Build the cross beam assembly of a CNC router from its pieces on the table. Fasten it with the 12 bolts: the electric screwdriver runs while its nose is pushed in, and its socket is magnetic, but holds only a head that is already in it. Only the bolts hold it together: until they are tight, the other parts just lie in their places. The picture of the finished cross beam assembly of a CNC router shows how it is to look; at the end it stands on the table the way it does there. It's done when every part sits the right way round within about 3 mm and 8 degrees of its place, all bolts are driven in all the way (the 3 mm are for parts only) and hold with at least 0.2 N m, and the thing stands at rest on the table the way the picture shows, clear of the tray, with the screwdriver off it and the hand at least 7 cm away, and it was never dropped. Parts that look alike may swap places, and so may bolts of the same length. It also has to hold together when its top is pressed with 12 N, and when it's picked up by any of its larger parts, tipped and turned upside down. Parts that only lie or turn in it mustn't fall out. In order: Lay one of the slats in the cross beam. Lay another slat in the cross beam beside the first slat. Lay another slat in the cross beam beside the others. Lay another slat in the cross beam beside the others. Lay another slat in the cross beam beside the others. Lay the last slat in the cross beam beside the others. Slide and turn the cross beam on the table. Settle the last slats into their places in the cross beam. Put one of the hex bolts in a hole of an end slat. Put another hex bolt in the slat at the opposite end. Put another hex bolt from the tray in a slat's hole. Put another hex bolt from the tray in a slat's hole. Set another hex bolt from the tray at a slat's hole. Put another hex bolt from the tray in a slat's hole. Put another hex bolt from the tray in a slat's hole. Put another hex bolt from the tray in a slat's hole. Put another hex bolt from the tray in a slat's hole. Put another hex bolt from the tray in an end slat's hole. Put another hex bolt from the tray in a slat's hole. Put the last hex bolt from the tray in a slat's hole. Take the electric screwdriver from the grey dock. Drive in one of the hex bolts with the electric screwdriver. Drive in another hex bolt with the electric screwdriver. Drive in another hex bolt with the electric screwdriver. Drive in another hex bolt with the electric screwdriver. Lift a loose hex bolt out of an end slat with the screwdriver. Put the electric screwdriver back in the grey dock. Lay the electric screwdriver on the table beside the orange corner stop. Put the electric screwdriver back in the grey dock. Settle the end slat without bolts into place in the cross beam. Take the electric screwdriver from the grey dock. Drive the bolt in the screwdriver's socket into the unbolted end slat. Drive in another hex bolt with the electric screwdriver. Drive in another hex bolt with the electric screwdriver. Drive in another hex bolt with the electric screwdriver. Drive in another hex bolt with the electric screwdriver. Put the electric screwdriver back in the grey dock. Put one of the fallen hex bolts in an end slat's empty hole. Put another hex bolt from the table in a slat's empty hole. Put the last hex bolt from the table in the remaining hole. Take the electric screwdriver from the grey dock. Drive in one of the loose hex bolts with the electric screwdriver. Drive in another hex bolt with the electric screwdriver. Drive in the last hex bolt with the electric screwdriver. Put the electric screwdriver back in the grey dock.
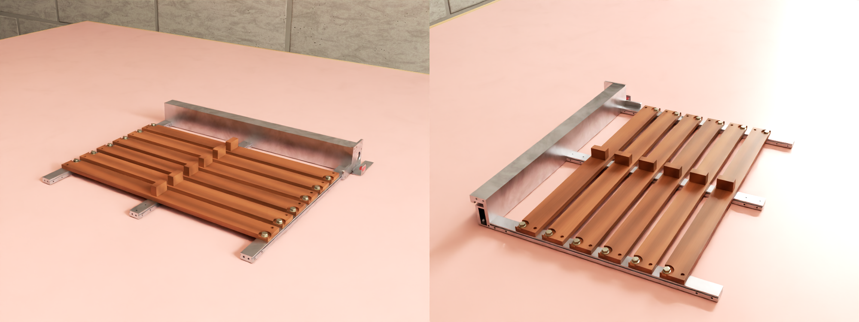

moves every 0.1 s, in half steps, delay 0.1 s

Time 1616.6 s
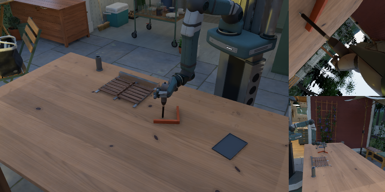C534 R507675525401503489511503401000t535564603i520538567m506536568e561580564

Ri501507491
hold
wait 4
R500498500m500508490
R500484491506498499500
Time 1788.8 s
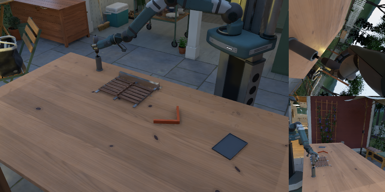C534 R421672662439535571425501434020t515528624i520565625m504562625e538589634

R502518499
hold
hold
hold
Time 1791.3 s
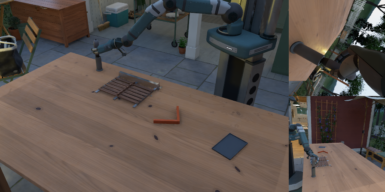C534 R421678662438535570425501434020t514528624i520565625m504562625e537595634

Rt500498500i500502500m500502500
Rt500496500i500504500m500504500
Rt500492500i500510500m500512500
Rt501492500m500510500
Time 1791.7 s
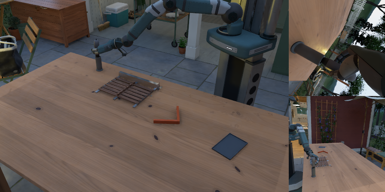C534 R421678662439535571425501434028t514524624i520568625m504566626e537595634

Ri500504500
Rt501500500i501499500m500501499
Rt501494500i501506500m500508499
Rm500508500
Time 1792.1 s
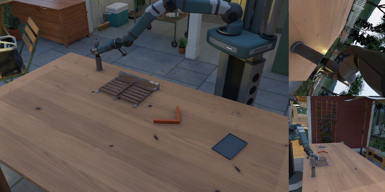C534 R421678662439535571425501434041t515518624i521575625m504574625e537595634

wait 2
Rt500499500
hold
Rt500492500i500508500m500507500
hold
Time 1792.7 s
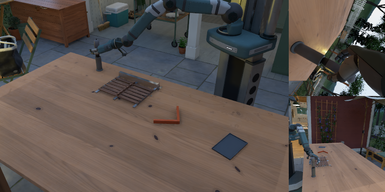C534 R421678662438535571425501434055t515512624i521581625m504582625e537595634

hold
hold
hold
hold
R504500495t500495500i500505500m500506500
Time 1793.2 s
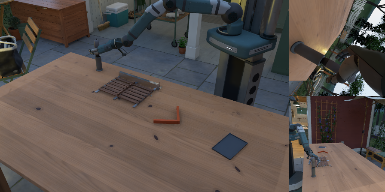C534 R421678662438535571425501434069t515505624i521589625m504589625e537595634

R508498489t500498500i500502500m500501500
R516498480500498500500t500491500i500509500m500509500
R527502470500496500500t500495500i500505500m500502500
R536502462500496500500t500492500i500507500m500509500
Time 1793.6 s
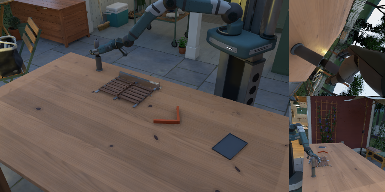C534 R423678659438535570426501433078t515500624i522594625m504593626e537593633

R543502454500494500500t500495500
R535500463i500503500
R515500485
R502502499
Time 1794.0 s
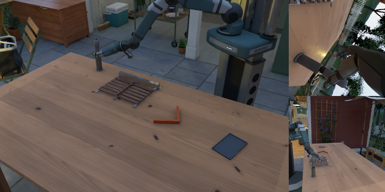C534 R431678650435535567428500430094t515492624i522601625m504601626e538586629

hold
hold
hold
R502498499503498501500
